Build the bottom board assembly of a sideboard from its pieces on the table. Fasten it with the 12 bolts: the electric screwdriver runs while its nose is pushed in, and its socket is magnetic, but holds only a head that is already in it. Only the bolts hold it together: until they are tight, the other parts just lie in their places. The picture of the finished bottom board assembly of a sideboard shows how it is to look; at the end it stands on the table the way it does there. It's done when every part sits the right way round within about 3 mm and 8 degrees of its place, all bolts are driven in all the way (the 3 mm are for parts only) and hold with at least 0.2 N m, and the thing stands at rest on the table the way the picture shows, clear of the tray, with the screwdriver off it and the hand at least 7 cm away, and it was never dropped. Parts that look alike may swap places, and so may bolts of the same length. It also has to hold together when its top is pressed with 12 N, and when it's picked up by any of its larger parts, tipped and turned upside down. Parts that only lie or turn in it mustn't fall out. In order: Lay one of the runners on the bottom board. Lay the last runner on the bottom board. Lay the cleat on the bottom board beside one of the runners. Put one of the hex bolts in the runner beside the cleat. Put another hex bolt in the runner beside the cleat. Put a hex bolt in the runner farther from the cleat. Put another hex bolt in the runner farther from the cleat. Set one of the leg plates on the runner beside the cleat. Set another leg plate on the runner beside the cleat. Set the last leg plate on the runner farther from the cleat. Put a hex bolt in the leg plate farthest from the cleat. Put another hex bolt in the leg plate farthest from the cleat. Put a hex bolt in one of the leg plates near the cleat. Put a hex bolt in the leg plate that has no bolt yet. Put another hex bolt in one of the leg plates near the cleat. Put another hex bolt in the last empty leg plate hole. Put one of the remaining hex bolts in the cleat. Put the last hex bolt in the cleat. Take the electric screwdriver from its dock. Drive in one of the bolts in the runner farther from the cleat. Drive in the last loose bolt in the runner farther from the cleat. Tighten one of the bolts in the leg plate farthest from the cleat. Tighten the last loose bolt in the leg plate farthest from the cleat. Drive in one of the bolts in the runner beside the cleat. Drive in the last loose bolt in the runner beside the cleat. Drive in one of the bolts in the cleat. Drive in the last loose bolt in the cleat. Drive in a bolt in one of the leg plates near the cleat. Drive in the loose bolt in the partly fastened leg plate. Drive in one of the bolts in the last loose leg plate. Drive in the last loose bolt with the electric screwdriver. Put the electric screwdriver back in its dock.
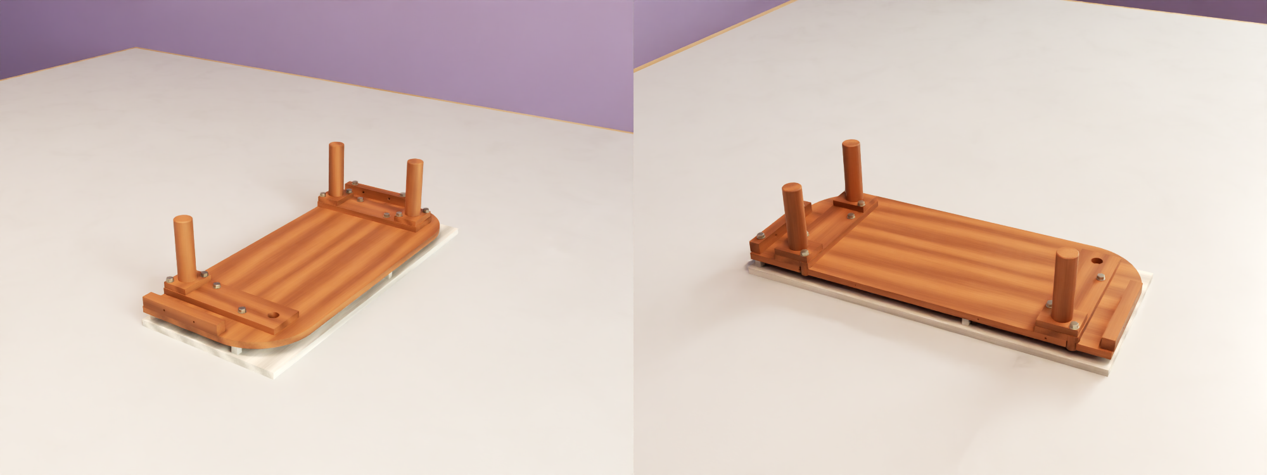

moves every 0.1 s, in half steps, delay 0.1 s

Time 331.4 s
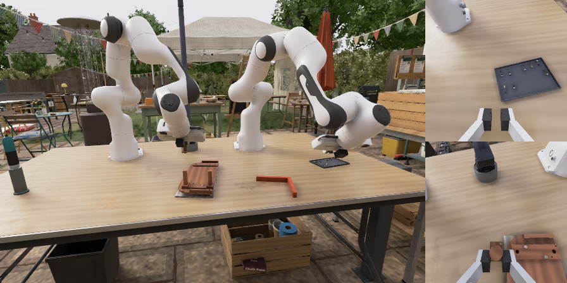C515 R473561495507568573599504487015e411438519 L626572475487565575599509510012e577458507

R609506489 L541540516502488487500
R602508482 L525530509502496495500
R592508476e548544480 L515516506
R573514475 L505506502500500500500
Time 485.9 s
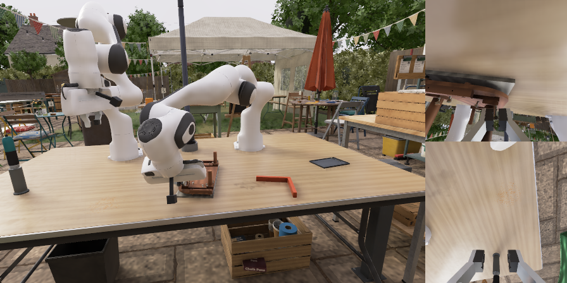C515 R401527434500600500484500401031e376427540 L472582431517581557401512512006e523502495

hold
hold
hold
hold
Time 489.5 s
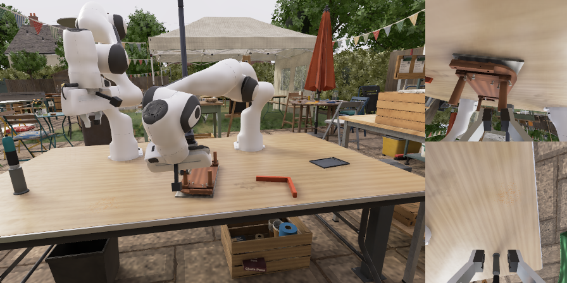C515 R401527434500600500484500401031e376427540 L478569426515580557401512509011e527497494

L593482478508454498500
L598486482512444498500
L597488489515436498500e578448495
L597488496517434497500
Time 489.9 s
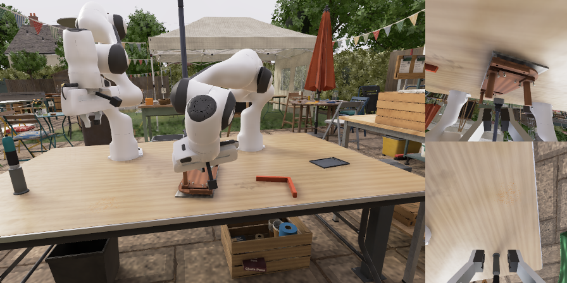C515 R401527434501600500484500401031e376427540 L497565422498577564403513480011e541488491

L594488500519432496500
L592490504519432496500
L590492509520434495500
L589490512522434494500
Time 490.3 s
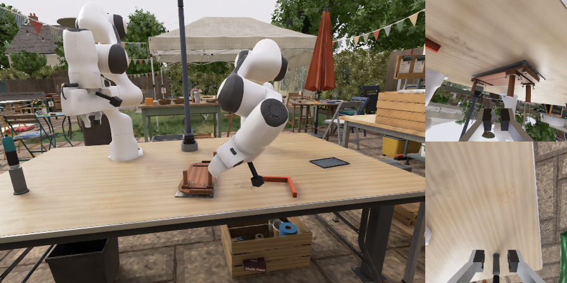C515 R401527434501600500484500401031e376427540 L516563422468569565423521439011e556477493

L586494514525436495500
L581492514526436497500
L578496516527438499500
L580496515529438498500
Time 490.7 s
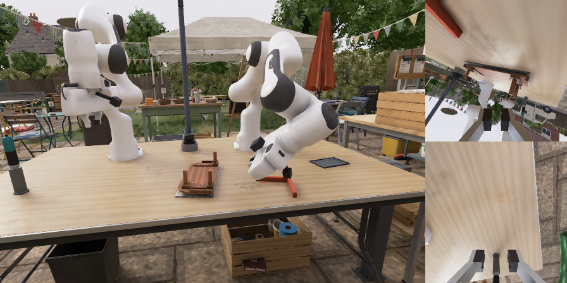C515 R401527434501600500484500401031e376427540 L534561425441560555459536416011e569468498

L576498517529440498500
L577498519530440499500
L575498522531440501500
L576498526533440502500
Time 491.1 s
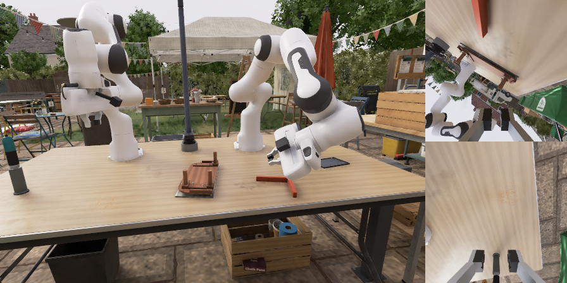C515 R401527434501600500484500401031e376427540 L550561428422551535498555416011e578461504

L574498525533440502500
L573500528532442505500e518472531
L569500530533442506500
L568502531534442508500
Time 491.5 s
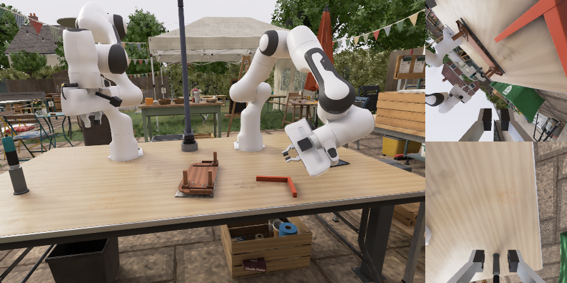C515 R401527434501600500484500401031e376427540 L565561434411544509529573438011e583455511

L569502533535442510500
L570504534534442511500
L570504534533442514500
L568502535534442515500
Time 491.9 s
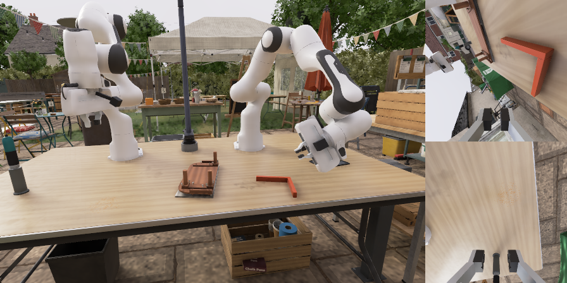C515 R401527434501600500484500401031e376427540 L579561441410539481543587475011e586450518

L566504536535442517500
L567502538533442518500
L566506541532442521500
L565504542531442522500
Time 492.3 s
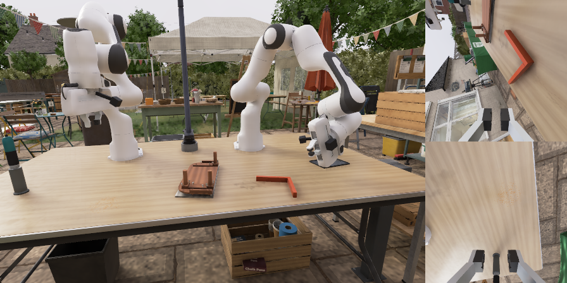C515 R401527434501600500484500401031e376427540 L593562448419536453533593515011e589446525

L563508543531442522500
L561508544530442525500
L559510545528442526500
L559508547526442526500
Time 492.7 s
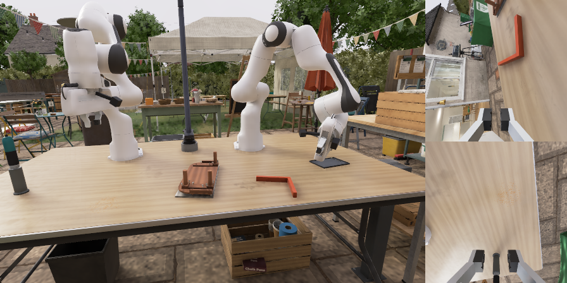C515 R401527434501600500484500401031e376427540 L607563457438537431504590544011e589442531

L557510548526444529500
L552510549524444530500
L551512549521442529500
L552512551521442529500
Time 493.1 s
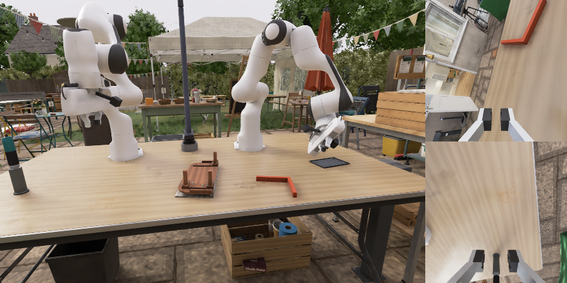C515 R401527434500600500484500401031e376427540 L618565467462541417465577554011e589439537

L550516552519442530500
L547514551518444531500
L545516551516444532500
L544516549513442532500
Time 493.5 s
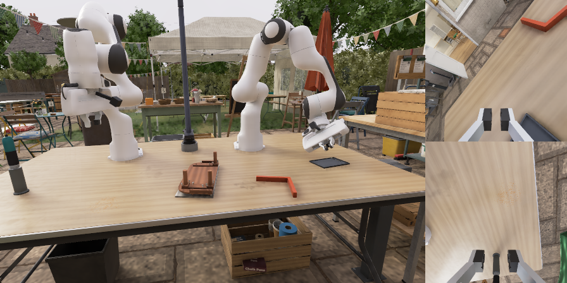C515 R401527434500600500484500401031e376427540 L629568478489547412428557540011e588437541

L540518551511442533500
L539518556511442533500
L535520563509442532500
L533524571508444530500
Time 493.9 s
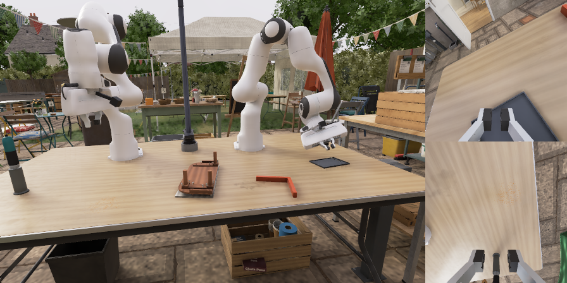C515 R401527434500600500484500401031e376427540 L637572489512555417406534508011e588436543

L531526579507450528500
L528526583506460522500
L523522574503472514500
L516520562502484508500
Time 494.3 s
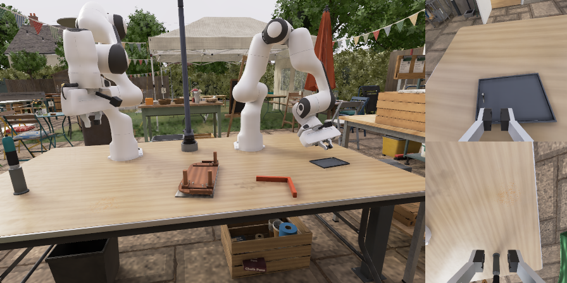C515 R401527434500600500484500401031e376427540 L644576505529562427404515474011e590436545

L511512540
L507508524501498502500
L502504508
L499502503
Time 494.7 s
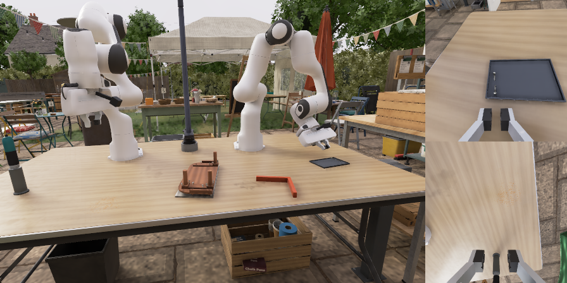C515 R401527434500600500484500401031e376427540 L646579515532564430406511468011e593437546

hold
hold
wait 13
L502500499
L503504496
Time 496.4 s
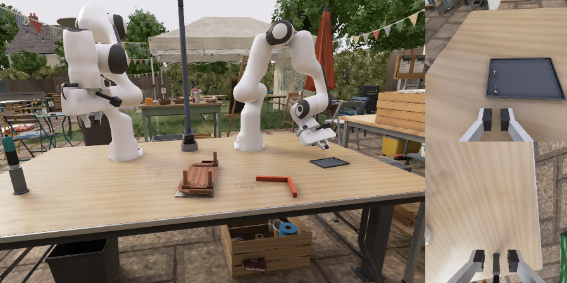C515 R401527434500600500484500401031e376427540 L646580515532564430406511467011e593437546

L506510490
L509520479500502500500
L514526472500504500500
L515530469500504500500
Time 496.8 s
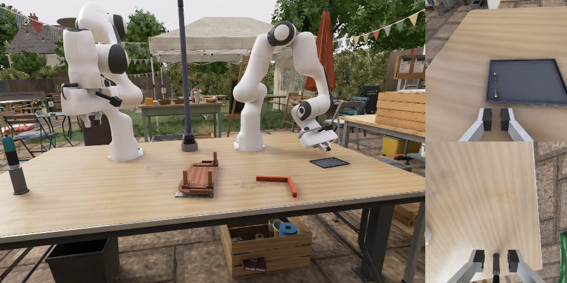C515 R401527434500600500484500401031e376427540 L648583512531564430406511468011e595439544

L514524472
L509518479500502500500
L506512485
L504508491500498500500
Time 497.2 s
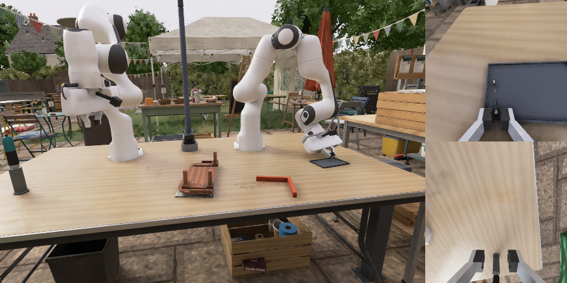C515 R401527434500600500484500401031e376427540 L650587507530564429405511470011e599444538

L501504493500494500500
L498502497500490500500
L499500498500488500500
L500500500497486504500
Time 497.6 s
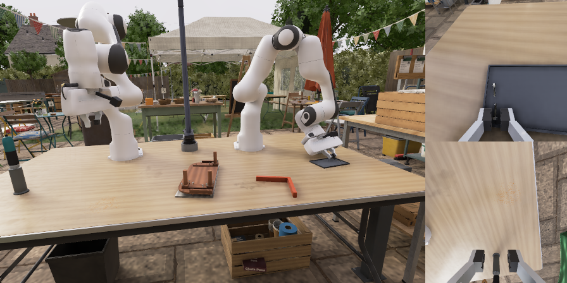C515 R401527434500600500484500401031e376427540 L650588506533564431407511466011e600445537

L500500500496488509500
L498502501496492514500
L501502502495498512500
L501502502496500509500
